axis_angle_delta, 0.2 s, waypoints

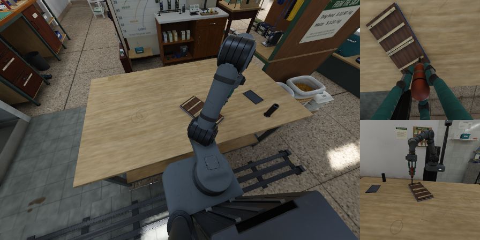R 453 -273 175, 1 0 -100, 62 -78 0, 33. Base. Camera 8 149 756, 54 -16 -83, -29 -96 0

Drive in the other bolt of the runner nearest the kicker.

position: 0.0 0.0 -0.4; rotation: 0.24 0.55 -0.80 0.7; gripper: 0.0
base: 0.0 0.0 0.0
